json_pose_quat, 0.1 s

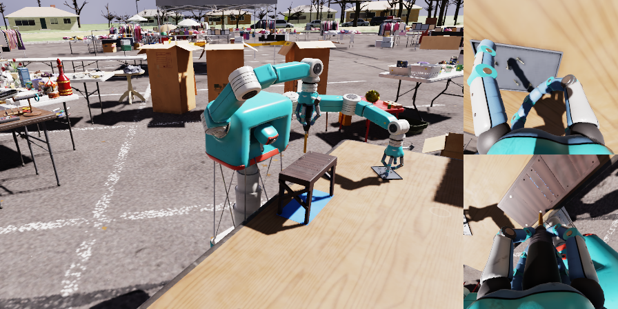R 379 -55 345, 0 -1 -100, -98 -17 0, 28, tips 0 -20 122, 20 0 123, 0 21 122, -20 0 122. L 584 399 43, 0 -1 -100, 99 15 0, 0, tips 0 5 110, 83 0 118, 0 -6 111, -83 0 118. Base. Camera 1069 -1144 722, -67 64 -38, 70 71 -2
{"right": {"position": [0.379, -0.055, 0.345], "rotation": [0.002, 0.766, -0.643, 0.003], "gripper": 0.028, "thumb": [0.000, -0.020, 0.122], "index": [0.020, 0.000, 0.123], "middle": [0.000, 0.021, 0.122], "ring": [-0.020, 0.000, 0.122]}, "left": {"position": [0.584, 0.399, 0.043], "rotation": [0.003, 0.653, 0.757, -0.001], "gripper": 0.000, "thumb": [0.000, 0.005, 0.110], "index": [0.083, 0.000, 0.118], "middle": [0.000, -0.006, 0.111], "ring": [-0.083, 0.000, 0.118]}, "base": [0.000, 0.000, 0.000]}

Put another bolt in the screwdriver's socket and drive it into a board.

{"right": {"position": [0.379, -0.055, 0.346], "gripper": 0.013, "thumb": [0.001, 0.003, 0.108], "index": [-0.014, -0.002, 0.099], "middle": [0.006, -0.010, 0.102], "ring": [0.007, -0.003, 0.106]}, "left": {"position": [0.567, 0.377, 0.069], "rotation": [0.010, 0.660, 0.751, -0.012], "thumb": [0.000, 0.003, 0.109], "index": [0.083, 0.000, 0.117], "middle": [0.000, -0.003, 0.108], "ring": [-0.084, 0.000, 0.117]}}
